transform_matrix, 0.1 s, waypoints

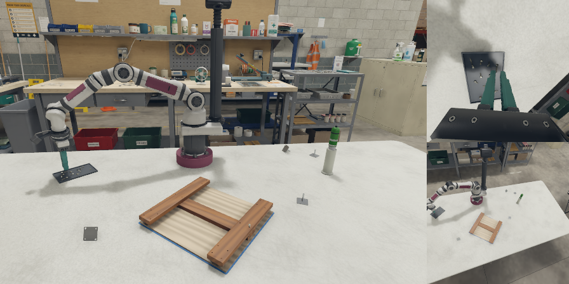R 74 -538 794, -19 -12 -97, -82 -53 22, 10. Camera 1093 -66 1278, -92 13 -36, 13 99 2
matrix: 0.540 -0.820 -0.190 0.074 -0.841 -0.527 -0.121 -0.538 -0.001 0.225 -0.974 0.794; gripper: 0.010

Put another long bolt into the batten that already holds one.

matrix: 0.540 -0.827 -0.157 0.078 -0.842 -0.530 -0.104 -0.548 0.003 0.188 -0.982 0.785
